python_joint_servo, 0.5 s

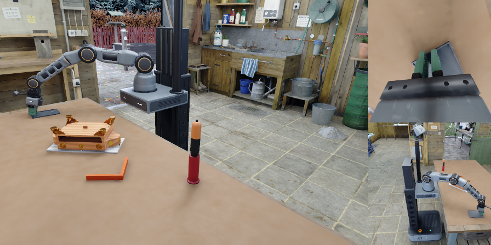R joints 31 74 50 0 42 -2, 627 -333 21, 22 -13 -97, -48 -88 1, 11. Torso joints 500. Base. Camera 927 1250 549, -65 -66 -39, -72 69 3
arm.servo_j([0.533, 1.284, 0.870, 0.006, 0.728, -0.030])
arm.gripper.move(0.011)
torso.move(0.500)
base.move(0.000, 0.000, 0.000)

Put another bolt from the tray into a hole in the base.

arm.servo_j([0.533, 1.287, 0.869, 0.006, 0.725, -0.031])
